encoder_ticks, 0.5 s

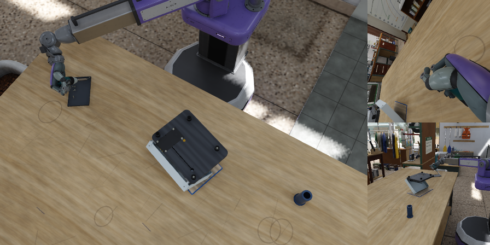R joints 39 84 238 66 -85 19, 734 -266 140, 13 99 -11, 82 -16 -54, 0, tips 35 65 102, 18 32 74, 6 29 74, -8 26 68, -20 27 69. Torso joints 545. Base. Camera 1023 477 1300, -33 -22 -92, -53 85 -2
2488,3004,238,2799,1076,2267,0,35,65,102,18,32,74,6,29,74,-8,26,68,-20,27,69,545,0,0,2048

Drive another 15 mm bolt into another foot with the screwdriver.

2455,3008,272,2616,1131,2493,0,32,67,100,19,31,73,6,29,74,-8,26,64,-18,27,52,545,0,0,2048
